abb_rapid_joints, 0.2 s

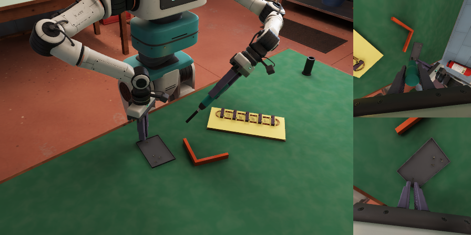R joints 85 70 -124 126 -117 61 35, 299 -307 37, -1 -1 -100, 47 -88 0, 11. L joints 67 23 -73 86 -76 68 -116, 429 -77 200, -24 -66 -71, 26 -75 61, 35. Torso joints 409. Base. Camera 1063 -785 854, -59 50 -63, 63 77 1
T_ROB_R: MoveAbsJ [85.1,70.1,-124.3,125.8,-116.7,60.6,35.1], vmax, fine, tool0;
T_ROB_R: g_MoveTo 11.1;
T_ROB_L: MoveAbsJ [66.6,22.6,-73.1,86.3,-76.1,67.7,-115.9], vmax, fine, tool0;
T_ROB_L: g_MoveTo 34.6;
Set_torso [408.5];
Set_base [0.0,0.0,0.0];

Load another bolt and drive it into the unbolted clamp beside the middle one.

T_ROB_R: MoveAbsJ [84.6,68.6,-123.9,124.7,-116.3,60.3,35.5], vmax, fine, tool0;
T_ROB_L: MoveAbsJ [66.6,22.7,-73.0,86.4,-76.0,67.7,-116.0], vmax, fine, tool0;
T_ROB_L: g_MoveTo 24.2;
